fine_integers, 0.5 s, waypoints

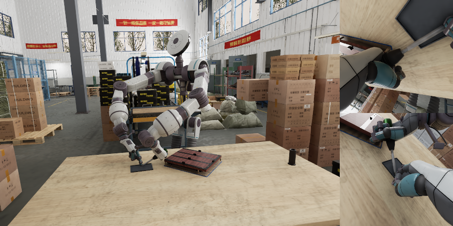R 705 46 13, 0 1 -100, 26 97 1, 0, tips 44 95 117, 40 136 149, 8 50 80. L 552 200 75, -88 -40 -25, 9 -66 75, 0, tips 48 -77 128, 29 -51 82, 7 -50 81. Base. Camera 1662 1114 630, -78 -59 -19, -60 80 -3
70484,4625,1350,-4145,-31105,-181,0,4431,9538,11710,4005,13615,14933,769,4992,8025,55248,20035,7495,19755,-4520,-12423,0,4755,-7664,12778,2943,-5059,8150,705,-5017,8066,0,0,0

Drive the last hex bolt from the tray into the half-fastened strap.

70521,4499,1550,-3947,-31143,-33,0,4438,9547,11670,3999,13613,15034,778,5008,8023,55475,19834,7892,19775,-4449,-12500,0,4621,-7964,12593,3142,-5760,7252,815,-5688,7298,23,-19,3
